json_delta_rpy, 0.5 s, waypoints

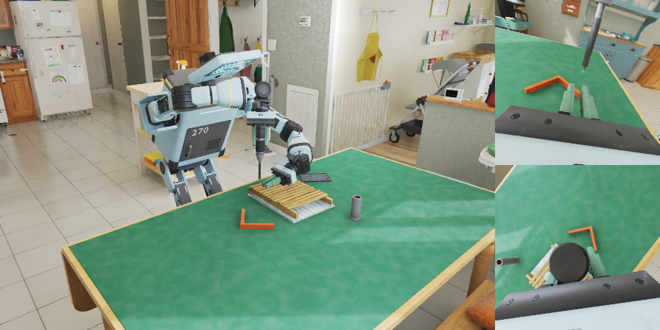R 603 -74 312, 36 -32 -88, -64 -77 1, 36. L 602 -37 118, -4 -97 -23, -100 4 0, 12. Base. Camera 1716 -1017 804, -73 57 -37, 62 78 0

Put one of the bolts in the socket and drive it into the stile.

{"right": {"position": {"x": 60.1, "y": 43.7, "z": -28.4}, "rotation": {"roll": 2.3, "pitch": 0.7, "yaw": 42.1}, "grip": 0.24}, "left": {"position": {"x": 46.3, "y": 60.5, "z": -33.2}, "rotation": {"roll": 17.7, "pitch": -0.7, "yaw": -0.5}, "grip": 0.00}, "base": {"forward": -0.1, "left": 0.1, "turn_left": 0.0}}
